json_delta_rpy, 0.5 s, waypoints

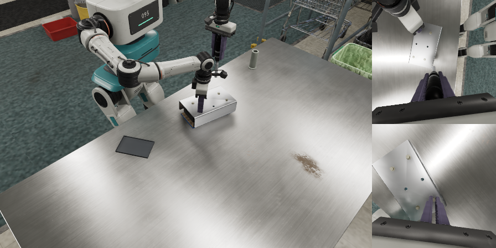R 503 -76 849, -3 2 -100, 45 -89 -3, 9. L 460 132 1009, 1 0 -100, -100 5 -1, 30. Base. Camera 1008 -952 1745, -39 59 -70, 83 56 1

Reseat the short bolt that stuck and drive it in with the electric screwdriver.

{"right": {"position": {"x": 0.8, "y": -2.8, "z": -10.0}, "rotation": {"roll": -0.6, "pitch": -0.1, "yaw": 7.7}, "grip": 0.00}, "left": {"position": {"x": 1.1, "y": -0.3, "z": 0.0}, "rotation": {"roll": 0.0, "pitch": 0.1, "yaw": 0.0}, "grip": 0.11}, "base": {"forward": -0.1, "left": -0.1, "turn_left": 0.0}}
